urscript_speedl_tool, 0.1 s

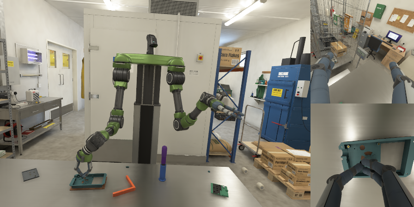R -394 609 915, -8 100 -1, 99 8 15, 0, tips 0 -8 144, 12 7 146, -12 7 146. L 432 181 853, 62 29 -72, -70 -19 -68, 126, tips 0 75 146, 12 -74 147, -12 -74 147. Base. Camera 1433, 1 17 99, 100 -6 0

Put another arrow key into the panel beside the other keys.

speedl(in_tool([0.007, 0.007, 0.044, 0.00, -0.02, -0.18]), a=5) # right
rq_move(255) # right
set_thumb([0.000, 0.000, 0.000]) # right
set_index([0.000, 0.000, 0.000]) # right
set_middle([0.000, 0.000, 0.000]) # right
speedl(in_tool([0.000, 0.000, 0.000, 0.00, 0.00, 0.00]), a=5) # left
rq_move(0) # left
set_thumb([0.000, 0.000, 0.000]) # left
set_index([0.000, 0.000, 0.000]) # left
set_middle([0.000, 0.000, 0.000]) # left
set_base([0.000, 0.000, 0.00])
